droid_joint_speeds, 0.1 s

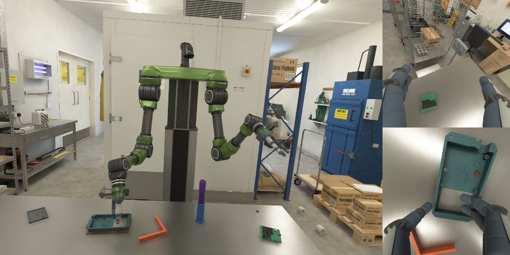R joints 10 7 91 19 -66 143, 566 -283 834, -2 -7 -100, -92 -39 5, 53, tips 0 -36 146, 12 35 147, -12 35 147. L joints 30 9 133 27 -72 108, 566 472 1187, 60 56 -57, 77 -59 24, 126, tips 0 75 146, 12 -74 147, -12 -74 147. Torso joints 673. Base. Camera 1473 0 1433, -98 5 -17, 4 100 6

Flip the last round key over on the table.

[-0.41, 0.21, -0.24, 0.16, -0.03, -0.47, 0.53, 0.000, 0.000, 0.000, 0.000, 0.000, 0.000, 0.000, 0.000, 0.000, 0.22, -0.08, 0.02, 0.04, -0.50, 0.55, 0.00, 0.000, 0.000, 0.000, 0.000, 0.000, 0.000, 0.000, 0.000, 0.000, 0.000, 0.000, 0.000, 0.00]
